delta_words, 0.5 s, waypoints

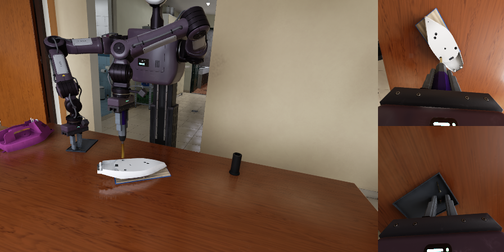R -516 476 955, -1 100 0, -46 0 -89, 20. L -242 295 794, 0 100 0, -28 0 -96, 29. Base. Camera 493, 3 32 95, 100 -8 0

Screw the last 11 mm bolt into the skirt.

R right 0 tipaway 0 close 9 L up 1 tipaway 0 close 29 B500500500
